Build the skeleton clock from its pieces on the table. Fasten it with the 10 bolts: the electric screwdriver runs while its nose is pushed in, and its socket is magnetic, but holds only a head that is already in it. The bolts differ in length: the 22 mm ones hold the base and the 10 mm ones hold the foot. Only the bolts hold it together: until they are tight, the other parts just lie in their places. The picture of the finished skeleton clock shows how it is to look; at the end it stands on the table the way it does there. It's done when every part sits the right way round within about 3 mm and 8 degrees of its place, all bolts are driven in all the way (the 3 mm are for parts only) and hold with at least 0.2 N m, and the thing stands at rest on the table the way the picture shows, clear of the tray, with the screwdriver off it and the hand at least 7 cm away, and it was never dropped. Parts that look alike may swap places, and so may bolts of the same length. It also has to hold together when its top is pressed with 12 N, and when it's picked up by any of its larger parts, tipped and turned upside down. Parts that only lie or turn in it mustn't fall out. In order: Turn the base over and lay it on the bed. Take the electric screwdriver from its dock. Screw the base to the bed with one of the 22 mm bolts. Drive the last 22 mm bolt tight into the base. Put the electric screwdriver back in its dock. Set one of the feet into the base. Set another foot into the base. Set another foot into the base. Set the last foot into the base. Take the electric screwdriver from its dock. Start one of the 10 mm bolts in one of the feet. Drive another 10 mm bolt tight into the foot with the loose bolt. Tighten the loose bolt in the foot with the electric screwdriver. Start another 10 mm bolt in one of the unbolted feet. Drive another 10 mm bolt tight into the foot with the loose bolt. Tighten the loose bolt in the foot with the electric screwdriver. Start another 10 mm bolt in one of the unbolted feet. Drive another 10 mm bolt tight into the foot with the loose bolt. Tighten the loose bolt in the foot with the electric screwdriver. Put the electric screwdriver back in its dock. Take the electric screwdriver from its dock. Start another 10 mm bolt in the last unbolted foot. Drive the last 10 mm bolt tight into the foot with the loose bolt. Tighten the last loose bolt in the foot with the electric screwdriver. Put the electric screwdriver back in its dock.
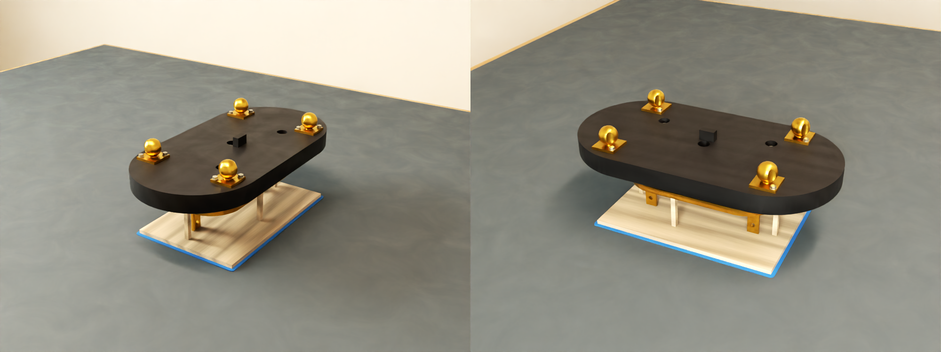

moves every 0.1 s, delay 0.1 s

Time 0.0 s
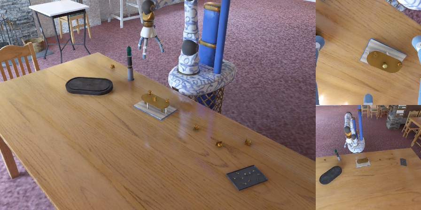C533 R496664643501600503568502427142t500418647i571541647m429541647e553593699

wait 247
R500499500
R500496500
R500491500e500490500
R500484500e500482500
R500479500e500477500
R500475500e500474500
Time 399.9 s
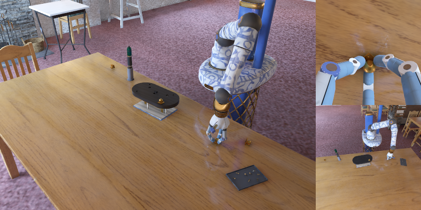C533 R575730531498600497452502588017t500485647i516509647m485509647e603596558

hold
hold
Ri491494495
hold
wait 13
R500497500
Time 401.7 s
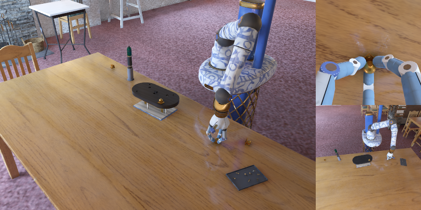C533 R575731531498600497452502588015t500487646i514509646m486508646e603597558

R499494501
R494489506500499500500
R488485511500498500500
R479483516500496500500
R472482522500495500500
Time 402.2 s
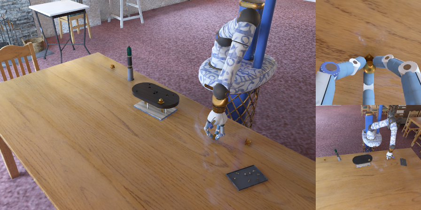C533 R571725535498600497450502587015t500487646i514509646m486508646e602592560

R468482526501495500500m510494495
R466483527501495500500
R466483527501495500500
R465482527501494501500
R466482527500494501500
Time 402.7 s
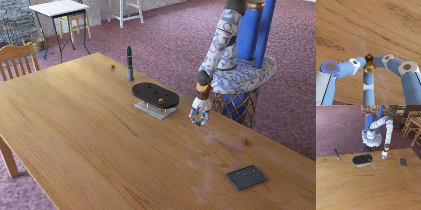C533 R552715549499600497441502581015t500487646i514509646m486508646e589582568

R467483527500494500500
R467484526501495500500
R467484526501495500500m510493495
R467484527501494500500
R466484527501494500500
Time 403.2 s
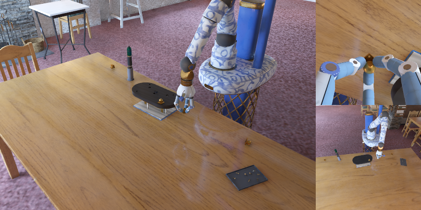C533 R533706563498600497433501574015t500487646i514509646m486508646e577574579

R466483526501495500500i492494496
R466482526500495501500
R466483526500494501500
R466486526501494500500m510494495
R465490526501495500500
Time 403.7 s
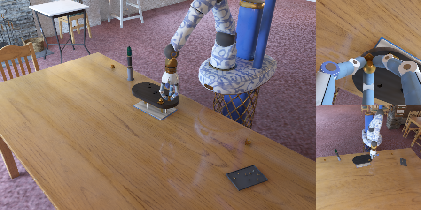C533 R514697578498600497425501566015t500486646i514508646m486508646e569570589

R464493528501495500500
R464498529500494500500
R464503529500494501500
R464506529500494501500
R464506530501494501500
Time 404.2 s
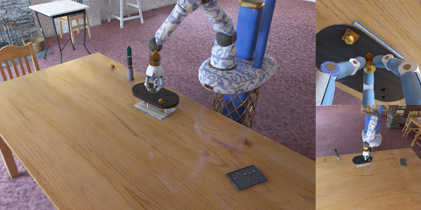C533 R494696593499600497418500557015t500486646i514508646m486508646e557572596

R464507530501494501500
R465508529500494501500
R467509528500494501500
R471509525500495500500
R479508517500497500500
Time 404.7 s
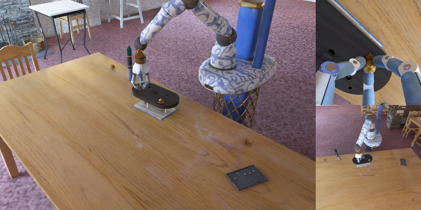C533 R475700609499600498412500547015t500486646i514508646m486508646e542581603

R487508510500498501500
R494506505
R499504502
R500502500
hold
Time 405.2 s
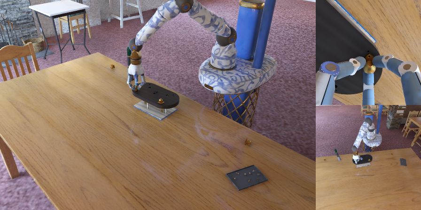C533 R469704613499600498411500545015t500486646i514508646m486508646e536585606

hold
hold
hold
hold
hold
hold
hold
Rm509493495
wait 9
Ri492495496
hold
hold
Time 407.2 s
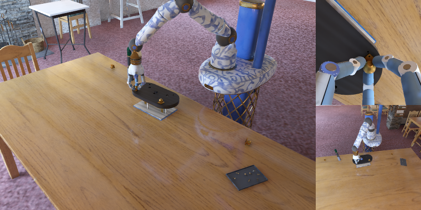C533 R469704613498600498411500545015t500486646i514508646m486508646e536585606

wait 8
R501500500501499500500
R501501499503499502500
R502502498505499504500
R502503498506499504500
R502504498505499504500
R500504499
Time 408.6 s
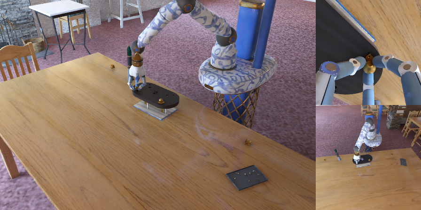C533 R470704612494600504410493543015t500486646i514508646m486508646e538586602

R500503499
hold
R500501500m510494494
hold
hold
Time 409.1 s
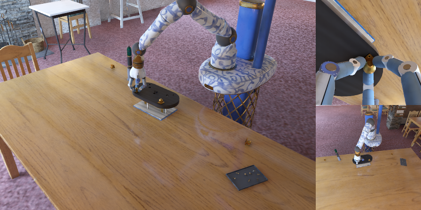C533 R470706612492599506410490542015t500486646i514508646m486508646e538586600

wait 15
Rm509493495
hold
hold
hold
hold
hold
hold
hold
hold
hold
hold
Rt500509496
hold
hold
Rt500505498i496497498m505496497
Rt500501500i499500500m501500500
Rt500499500i501500500m499500500
Rt500498500i501501500m499501500
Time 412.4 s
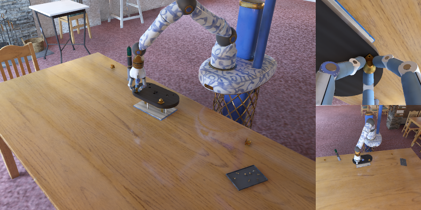C533 R470706612492599506410490542017t500486647i515509646m485509646e538586600

Rt500498500i502501500m498501500
Rt500497500i502501500m498501500
Rt500491500i507504500m494504500
Ri506503500m495503500
Ri504502501
Rt500496500
Rt500497500
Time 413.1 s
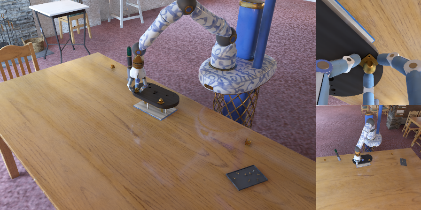C533 R470706612492599506410490543032t500477646i521512646m479512646e538586600

hold
hold
hold
hold
Rt500499501
hold
hold
hold
hold
hold
Rt500499500
hold
hold
Rt500500501
hold
hold
hold
hold
hold
Rt500499500
hold
hold
hold
hold
hold
hold
hold
hold
Rt500500499
hold
hold
hold
Rt500500501
hold
hold
hold
hold
hold
hold
hold
hold
hold
hold
hold
hold
hold
hold
hold
hold
hold
Rt500499500
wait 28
Rt500500501
R501498499
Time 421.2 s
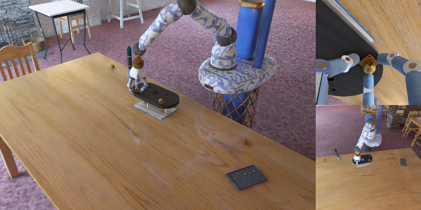C533 R470706612492599506410490543034t500475646i522512647m479512646e538586600

R502495499
R506490497500498500500
R512485493500497500500t500500499
R520483488500495499500t500499499i501501499m499501500
R527485483501493498500
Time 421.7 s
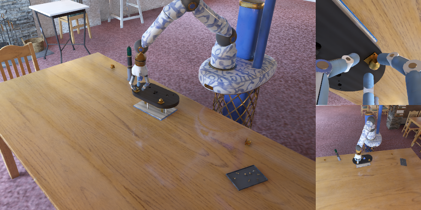C533 R474701609492599506409490539034t500475647i522512647m479512646e542582600

R533488479501492498500t500498500i501501500m498501500
R537492478500492498500t500499500
R540496478500491498500t500499500i501501500
R540498477500491498500t500499500
R540499477500491498500i502501500m499501500
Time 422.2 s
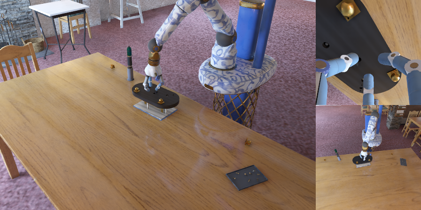C533 R494696596493600505403492524038t500473647i523514646m477513646e555573597

R539499476500491498500t500499500
R538500476500491498500t500498500m498501500
R538503476500491498500
R539506476499491498500i501500500
R539507477499491498500
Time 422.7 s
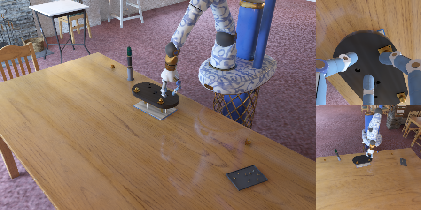C533 R515697582495600504400495506041t500471647i524514646m475514646e567568594

R540508477500490498500t500499500i502501500m499501500
R540508477500490498500
R540509476499491498500t500498500m498501500
R540510476499491498500
R539509476499490498500t500498500i501501500
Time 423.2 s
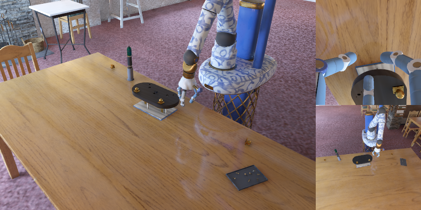C533 R538702567497600503401497488045t500469647i526515647m474515646e577567589

R539509476500490498500t500499500
R540508476500491499500t500499500i502501500m499501500
R540508475499491499500
R539509475499490498500t500499500m499501500
R539510475499490498500m499500500
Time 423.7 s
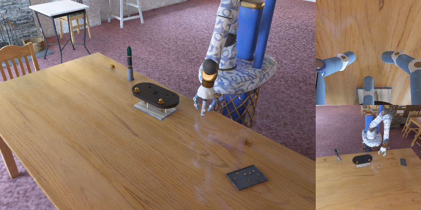C533 R560707552499600502405499470049t500468647i528516647m472516646e587570581

R539510475499490498500
R539510475499491499500
R538509475499491499500
R539508475498490498500
R539509476498490498500
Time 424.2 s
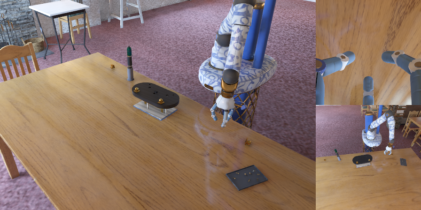C533 R582713537501600501412501453050t500467647i528516647m472516647e598576573

R539510477499491499500
R540510476499491499500
R540509476499490499500
R537509479499491499500
R532508480498492499500
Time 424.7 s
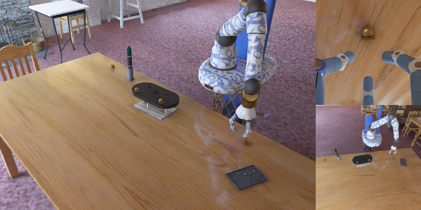C533 R605718523502600500422502437050t500467647i528516647m472516647e610584567

R523506485498494499500
R515503491499496499500
R508500495
R503500499
hold
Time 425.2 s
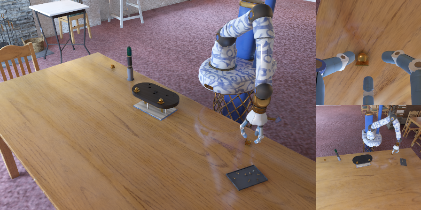C533 R615721516503600499428502431050t500467647i528516647m472516647e615589565

hold
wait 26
Rt500502500i498499500m501499500
R504503501i497498499m503499499
R508507503500499500500t500506499i493496498m507496498
R511511504t500509497i489494496m511494496
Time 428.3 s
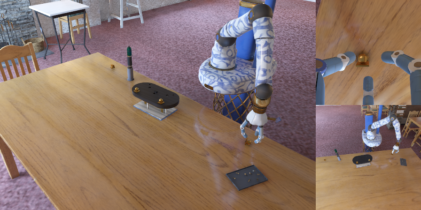C533 R616721517503600499428502431047t500469647i527516646m472516646e616589565

R512513505500499500500t500509498i490494497m510494497
R507511504t500507498i492495498m508495498
R501508501t500505499i494497499m506497499
R497503501t500496502i506503503m494503503
R496500502m493504504
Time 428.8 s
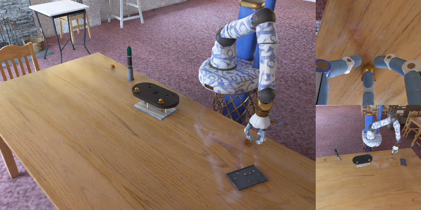C533 R620727518503600499429502430021t500479644i515509643m485509643e619593563

R493498502
R489497503t500498501
R488498504i501501501
R488500503m497502501
R489502503
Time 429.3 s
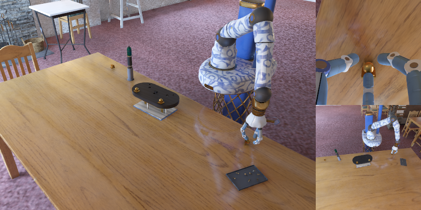C533 R615726520503600499429502430034t500474646i522512646m479512646e616592563

R490503503
R490505503m498501500
R491506503m499500500
R491507503500498500500m500499500
R492507503500495500500m501499500
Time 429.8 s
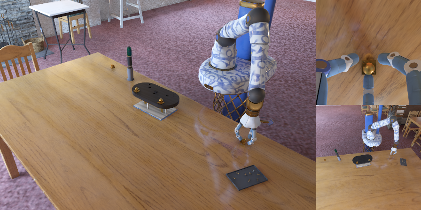C533 R610729521503600499429502430037t500474646i523513647m476514647e612592562

R494504502500484500500
R495501501500472500500m501500500
R496500501500465500500
R496499500500463500500
R497499500500467500500
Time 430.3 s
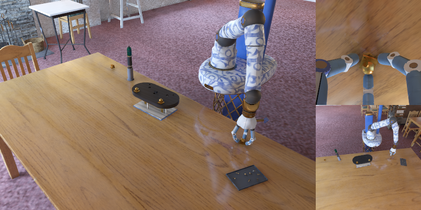C533 R608731521503600501461502408036t500474646i522513647m477513647e606593560

R498499500500475500500
R499499500500485500500
hold
hold
hold
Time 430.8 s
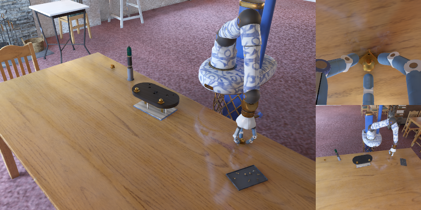C533 R610730521503600502500502400036t500474646i522513647m477513647e602593560

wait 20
Rt500503500i497498500m503498500
Rt500505500i495497500m505497500
hold
Rt500505500i495497500m505497500
Rt500505500i495497500m505497500
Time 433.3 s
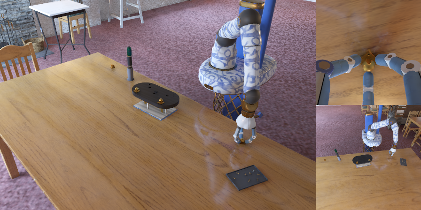C533 R610730521503600502499502400027t500479646i518510647m481511647e602593560

Rt500505500i495497500m505497500
Rt500505500i495497500m505497500
Rt500499500i499500500m505497500
Rt500499500i500500499m503498500
Rt500504498i494496497m505497497
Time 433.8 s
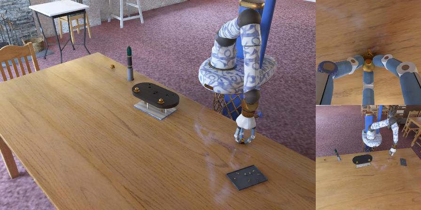C533 R610730521503600502499502400018t500482647i515509648m487508648e602593560

Rt500509497i489494495m508495495
Rt500511496i486492493m511494493
hold
hold
hold
